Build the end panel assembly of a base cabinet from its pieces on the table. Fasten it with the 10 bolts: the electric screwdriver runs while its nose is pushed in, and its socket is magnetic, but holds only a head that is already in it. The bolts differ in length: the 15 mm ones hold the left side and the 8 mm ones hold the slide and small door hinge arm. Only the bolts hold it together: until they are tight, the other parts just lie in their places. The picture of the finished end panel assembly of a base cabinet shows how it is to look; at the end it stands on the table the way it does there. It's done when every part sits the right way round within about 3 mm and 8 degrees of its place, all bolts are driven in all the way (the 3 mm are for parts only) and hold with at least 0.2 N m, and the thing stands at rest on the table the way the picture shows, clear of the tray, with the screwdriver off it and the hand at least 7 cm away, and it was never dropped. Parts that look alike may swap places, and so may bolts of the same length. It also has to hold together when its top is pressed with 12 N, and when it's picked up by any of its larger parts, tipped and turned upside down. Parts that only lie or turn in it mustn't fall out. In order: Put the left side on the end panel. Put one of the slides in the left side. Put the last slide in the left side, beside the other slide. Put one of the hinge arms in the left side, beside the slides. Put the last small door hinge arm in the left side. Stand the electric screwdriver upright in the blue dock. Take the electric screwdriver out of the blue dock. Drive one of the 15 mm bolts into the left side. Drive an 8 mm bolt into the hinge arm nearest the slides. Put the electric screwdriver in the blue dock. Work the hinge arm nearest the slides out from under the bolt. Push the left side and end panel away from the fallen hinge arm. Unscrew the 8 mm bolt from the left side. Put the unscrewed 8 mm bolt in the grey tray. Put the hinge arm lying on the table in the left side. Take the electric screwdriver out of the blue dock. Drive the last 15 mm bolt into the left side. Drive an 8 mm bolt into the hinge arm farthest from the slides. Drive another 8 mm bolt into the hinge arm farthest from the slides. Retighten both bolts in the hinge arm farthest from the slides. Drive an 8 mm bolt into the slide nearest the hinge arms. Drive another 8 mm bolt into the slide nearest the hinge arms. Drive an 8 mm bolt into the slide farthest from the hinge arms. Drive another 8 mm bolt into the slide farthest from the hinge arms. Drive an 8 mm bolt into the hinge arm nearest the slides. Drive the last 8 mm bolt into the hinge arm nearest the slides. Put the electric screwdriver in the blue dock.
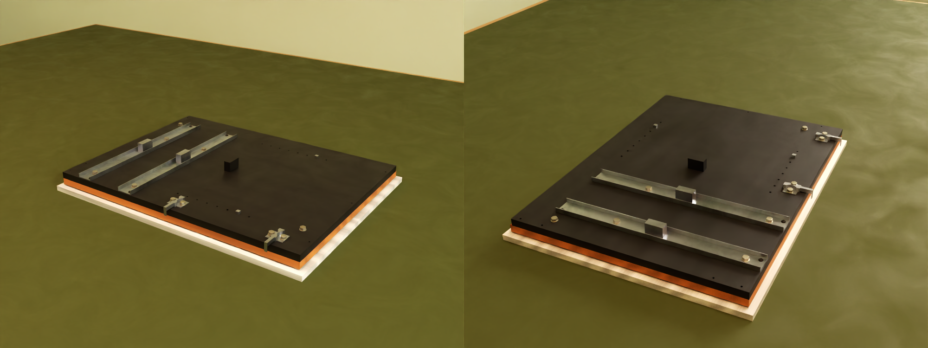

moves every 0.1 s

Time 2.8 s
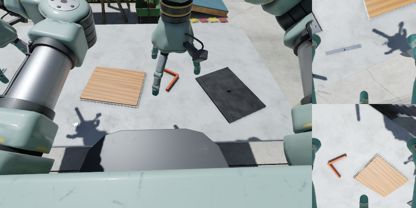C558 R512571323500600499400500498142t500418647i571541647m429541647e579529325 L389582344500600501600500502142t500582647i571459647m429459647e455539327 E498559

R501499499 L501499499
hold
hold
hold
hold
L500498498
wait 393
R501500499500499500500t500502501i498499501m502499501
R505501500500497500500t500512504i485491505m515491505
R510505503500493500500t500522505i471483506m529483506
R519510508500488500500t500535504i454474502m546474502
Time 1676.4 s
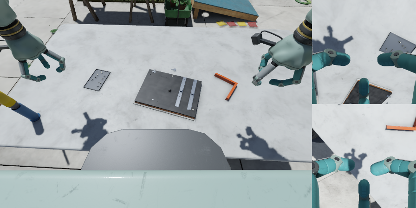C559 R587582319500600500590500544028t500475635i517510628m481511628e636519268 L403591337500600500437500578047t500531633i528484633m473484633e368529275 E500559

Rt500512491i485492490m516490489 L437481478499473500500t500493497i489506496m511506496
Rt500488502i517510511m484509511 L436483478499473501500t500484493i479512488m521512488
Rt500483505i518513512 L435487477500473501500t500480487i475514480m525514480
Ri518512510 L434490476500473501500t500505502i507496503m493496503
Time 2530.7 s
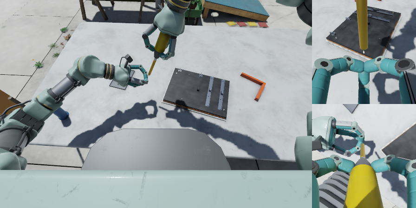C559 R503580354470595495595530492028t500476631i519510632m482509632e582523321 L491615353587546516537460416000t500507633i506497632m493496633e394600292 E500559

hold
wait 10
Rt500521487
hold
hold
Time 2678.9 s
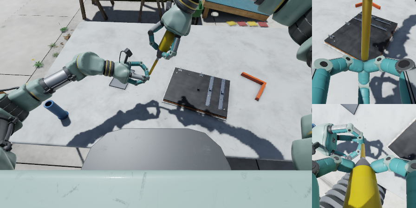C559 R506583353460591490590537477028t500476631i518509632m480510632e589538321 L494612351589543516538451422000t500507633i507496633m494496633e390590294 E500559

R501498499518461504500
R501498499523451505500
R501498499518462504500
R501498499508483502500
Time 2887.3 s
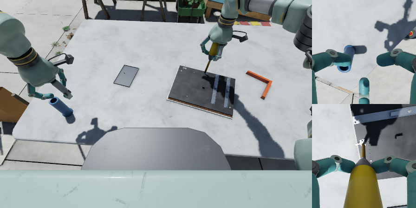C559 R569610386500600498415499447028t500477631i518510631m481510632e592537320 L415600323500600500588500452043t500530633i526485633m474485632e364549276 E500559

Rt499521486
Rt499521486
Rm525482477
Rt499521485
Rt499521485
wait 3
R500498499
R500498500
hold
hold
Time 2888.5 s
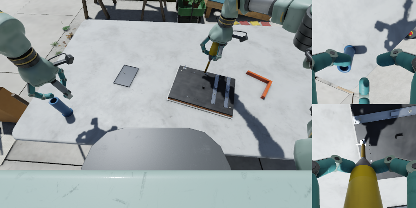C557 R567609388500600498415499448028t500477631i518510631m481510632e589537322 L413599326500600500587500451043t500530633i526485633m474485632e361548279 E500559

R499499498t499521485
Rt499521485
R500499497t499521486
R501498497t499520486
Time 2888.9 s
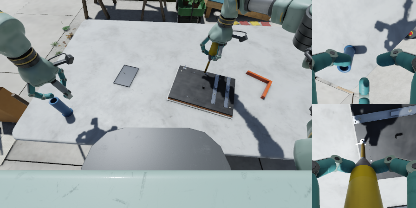C559 R569610386500600498415499447028t500477631i518510631m481510632e592537321 L416600323500600500588500452043t500530633i526485633m474485632e364549276 E500559

R502498497t499520486
Rt499521486
R502498498
R502498499
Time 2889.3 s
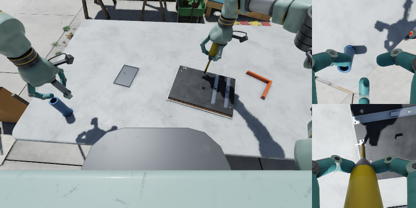C557 R567609387500600498415499448028t500477631i518510632m481510632e590537322 L413599326500600500587500451043t500530633i526485633m474485632e361548279 E500559

R501498500
R500498500t499521485
R499499499t499521485
R498499498t499521485
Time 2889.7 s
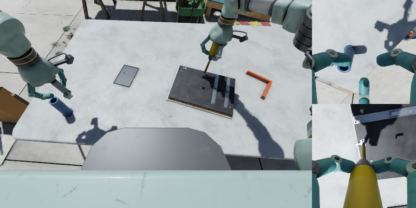C557 R567609388499600498415499448028t500477631i518510631m481510632e589537322 L413599326500600500587500451043t500530633i526485633m474485632e361548279 E500559

R499499497t499521486
R500499497t499520486
R502499498t499520486
Rt499521486
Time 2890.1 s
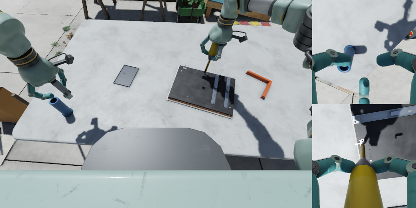C559 R569610386500600498415499447028t500477631i518510631m481510632e592538320 L416600323500600500588500452043t500530633i526485633m474485632e364549276 E500559

Rt499521486
hold
Rt499521486
Rt499521486
Rt499521486
Rt499521486
Rt499521486
Rt499521486
Rt499521486
Rt499521486
Rt499521486
Rt499521486
Rt499521486
Rt499521486
Rt499521486
Rt499521486
Rt499521486
Rt499521486
Rt499521486
Rt499521486
Rt499521486
Rt499521486
Rt499521486
Rt499521486
Rt499521486
Rt499521486
Rt499521486
Rt499521486
Rt499521486
Rt499521486
Rt499521486
Rt499521486
Rt499521486
Rt499521486
Rt499521486
Rt499521486
Rt499521486
Rt499521486
Rt499521486
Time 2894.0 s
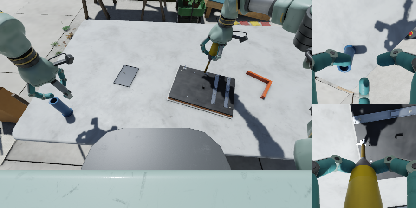C559 R569610386499600498415499447028t500477631i518510631m481510632e592538320 L416600323500600500588500452043t500530633i526485633m474485632e364549276 E500559

Rt499521486
Rt499521486
Rt499521486
Rt499521486
Rt499521486i479487483
Rt499521486
Rt499521486
Rt499520486m526482477
Rt499520486
Rt499521486
Rt499521485
Rt499521486
Rt499520486
Rt499520486
Rt499521486
Rt499521485m526482476
hold
Rt499520486
Rt499520486m525482477
Rt499520486i479488483
Rt499521485
Rt499521485m526482476
Rt499521485
Rt499520486m525482477
R500501498t499520486
R500504498t499521486
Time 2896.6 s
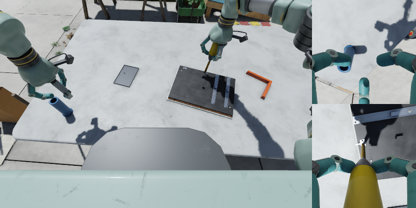C559 R569610386499600499415499447028t500477631i518510631m481510632e592538320 L416600323500600500588500452043t500530633i526485633m474485632e364549276 E500559

R500507498t499521485
hold
R501506498t499520486
Rt499520487
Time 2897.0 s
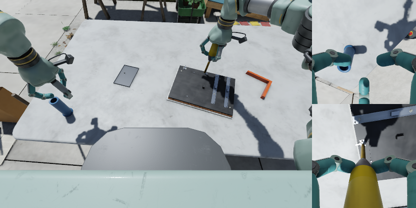C559 R569611386500600499415499447028t500477631i518510631m481510632e592538321 L416600324500600500588500452043t500530633i526485633m474485632e364549276 E500559

hold
R502504499t499520486
Rt499520486
R501504499t499520486
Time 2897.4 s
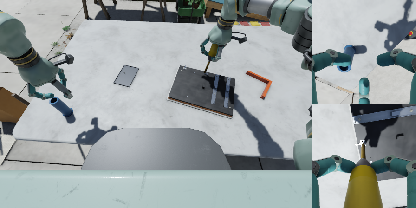C559 R569611386500600499415499447028t500477631i518510631m481510631e592539321 L416600324500600500588500452043t500530633i526485633m474485632e365549276 E500559

Rt499520486m525482478
Rt499520486
hold
R501504498t499520486
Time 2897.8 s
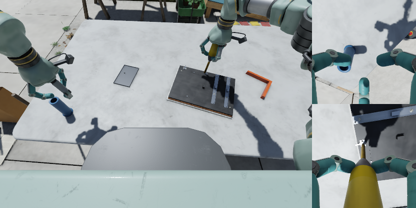C559 R569611386500600499415499447028t500477631i518510631m481510632e592539321 L416600324500600500588500452043t500530633i526485633m474485632e365549276 E500559

Rt499520486
Rt499520486
R501504499t499520487
Rt499520487
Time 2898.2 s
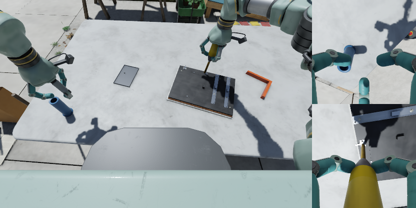C559 R569611386500600499415499447028t500477631i518510631m481510632e592539321 L416600324500600500588500452043t500530633i526485633m474485632e365549276 E500559

R501504499t499520486
Rt499520486m525482477
Rt499520486
Rt499520486
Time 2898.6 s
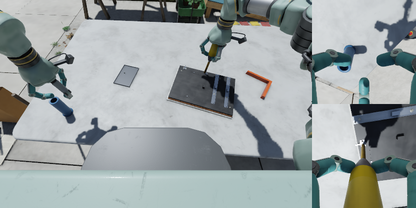C559 R569611386500600498415499447028t500477631i518510631m481510631e592539321 L416600324500600500588500452043t500530633i526485633m474485632e365549276 E500559

R501504498m525482478
hold
Rt499520487
Rt499520487
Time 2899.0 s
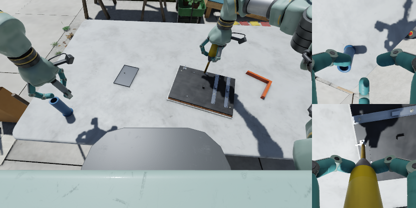C559 R569612386500600499415499447028t500477631i518510631m481510632e592539321 L416600324500600500588500452043t500530633i526485633m474485632e365549276 E500559

Rt499520486m525482477
Rt499520486
hold
Rt499520487m525482478
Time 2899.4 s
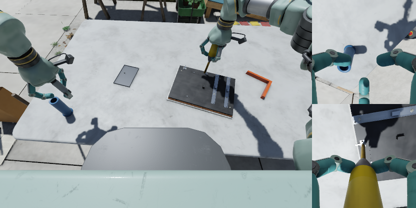C559 R569612386500600499415499447028t500477631i518510631m481510631e592539321 L416600324500600500588500452043t500530633i526485633m474485632e365549276 E500559

Rt499520487
hold
Rt499520486m525482477
Rt499521486m526481476
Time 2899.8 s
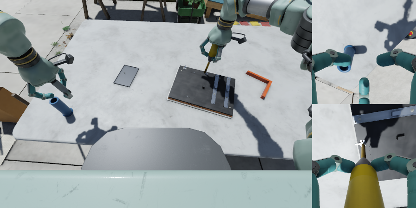C559 R569612386500600499415499447028t500477631i522507631m485513631e592539321 L416600324500600500588500452043t500530633i526485633m474485632e365549276 E500559

R501494498t499520486i476491483
R502475497t499520487m521478477
R502463497t499520487m520479479
R501462498t499521486i475491483m521479478
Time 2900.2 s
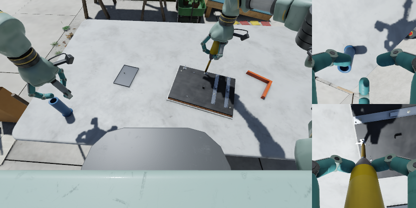C557 R567606388500600498415499448028t500477631i520509632m483512632e589536321 L413599326500600500587500451043t500530633i526485633m474485632e361548279 E500559

R500470498t499521485
R500484497
Rm522480478
Rt499520486
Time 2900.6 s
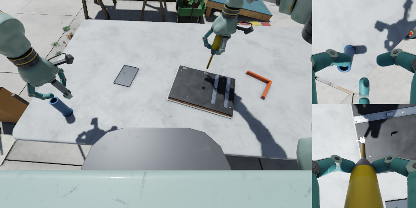C559 R569601386500600498415499447028t500477631i519510632m482511632e592532320 L416600323500600500588500452043t500530633i526485633m474485632e364549276 E500559

hold
hold
hold
hold
hold
hold
hold
hold
hold
hold
Rm524481477
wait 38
Ri478489484
hold
hold
hold
hold
hold
hold
hold
hold
hold
hold
hold
hold
hold
Ri479489484
hold
hold
Rm524481476
Rt499520486
Rt499520486
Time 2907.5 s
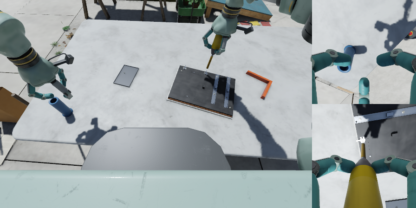C557 R567601387500600498415499448028t500477631i518510631m481510632e589532321 L413599326500600500587500451043t500530633i526485633m474485632e361548279 E500559

Rt499520486
Rt499520486
Rt499520486
Rt499520486
Rt499520486
Rt499520486
Rt499520486
Rt499520486
Rt499520486
Rt499520486
Rt499520486
Rt499520486
Rt499520486
Rt499520486
Rt499520486
Rt499520486
Rt499520486
Rt499520486
Rt499520486
Rt499520486
Rt499520486
Rt499520486 B500500497
Rt499520486 B498502484
Rt499520486 B496504467
Rt499520486 B495506455
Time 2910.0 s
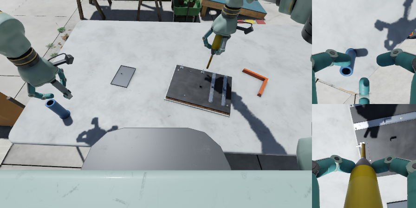C557 R569601386500600498414499449028t500477631i518510631m481510632e591532319 L414599327500600500587500450043t500530633i526485633m474485632e362548280 E500559

Rt499520486 B495505455
Rt499520486 B496504467
R500498499t499520486 B498502482
Rt499520486 B498502483
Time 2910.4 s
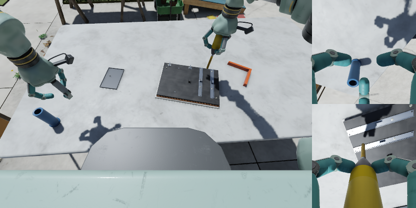C558 R570600387499600499414499448028t500477631i519510631m481510632e591532321 L415599327500600500587500451043t500530633i526485633m474485632e363548280 E500559

Rt499520486 B496503470
Rt499520486 B495505456
Rt499520486 B494505455
Rt499520486 B495503465
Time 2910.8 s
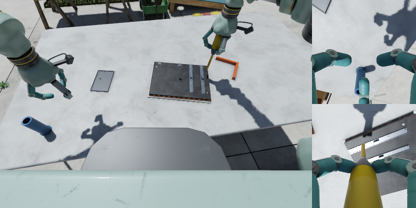C558 R572600386500600498414499449028t500477631i519510631m481510632e593532319 L416599327500600500587500450043t500530633i526485633m474485632e364548280 E500559

Rt499520486
Rt499520486
Rt499520486
Rt499520486
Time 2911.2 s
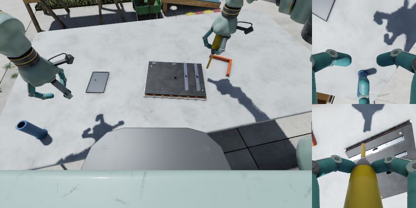C559 R567605386499600499415499447028t500477631i519510631m481510632e589537320 L413604324500600500588500452043t500530633i526485633m474485632e361553276 E500559

Rt499520486
Rt499520486
Rt499520486
Rt499520486
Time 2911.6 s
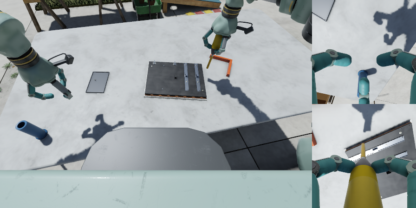C559 R566601383500600498416499446028t500477631i519510631m481510632e590533317 L413600319500600500588500453043t500530633i526485633m474485632e362549271 E500559

Rt499520486
Rt499520486
Rt499520486
Rt499520486
Rt499520486
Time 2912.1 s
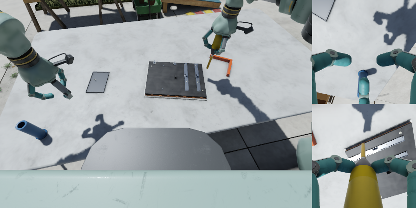C559 R566601383500600498416499446028t500477631i519510631m481510632e590533317 L413600319500600500588500453043t500530633i526485633m474485632e362549271 E500559

Rt499520486
Rt499520486
Rt499520486
Rt499520486
Rt499520486
Rt499520486
Rt499520486
Rt499520486m524481475
Rt499520486
Rt499520486
Ri479489485m524481476
hold
Rt499520486
Rt499520486m524481475
Rt499520486
Rt499520486
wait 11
Rt499520486
Rt499520486
Rt499520486
Rt499520486
Rt499520486
Rt499520486
Rt499520486
Rt499520486
Rt499520486
Rt499520486
Rt499520486 L501499500500501500500
Rt499520486 L500501504500503500500
Rt499520486 L501505512500507501500
Rt499520486 L501510522501512501500
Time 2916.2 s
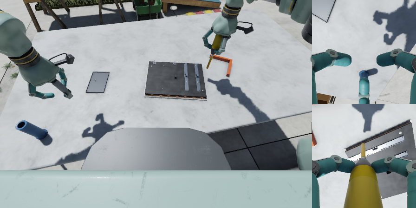C559 R566601383500600498416499446028t500477631i519510631m481510632e590533317 L413600320500600500588500452043t500530633i526485633m474485632e363549272 E500559

Rt499520486 L502515534501518502500
Rt499520486 L502520547501524503500
Rt499520486 L501524556501530503500
Rt499520486 L499527562501534504500
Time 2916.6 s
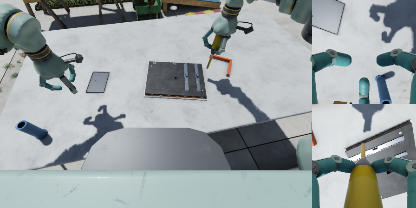C559 R566601383500600498416499446028t500477631i519510631m481510632e590533317 L413606333498600501574502433043t500530633i526485633m474485632e367550280 E500559

Rt499520486 L498529564501536504500
Rt499520486 L499530565501536504500
Rt499520486 L500531565501536504500
Rt499520486 L500531564501535505500
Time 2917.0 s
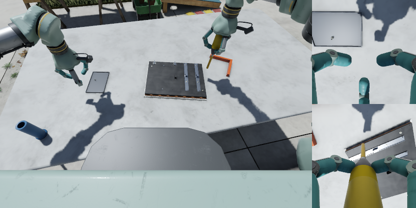C559 R566601383500600498416499446028t500477631i519510631m481510632e590533317 L413615350496600501549503413043t500530633i526485633m474485632e376552293 E500559

Rt499520486 L499532559501532505500
Rt499520486 L499533550500527504500
Rt499520486i479488485 L500535539500522503500e538508530
L500535527501515502500e532503524
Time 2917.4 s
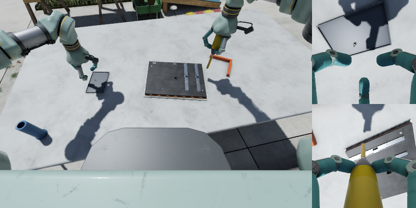C559 R566602383500600498416499446028t500477631i519510631m481510632e590533317 L412626369492600503515504401043t500530633i526485633m474485632e388556304 E500559

L500532518501510501500e526499519
Rt499520487 L500525510
L500518504
L500510501
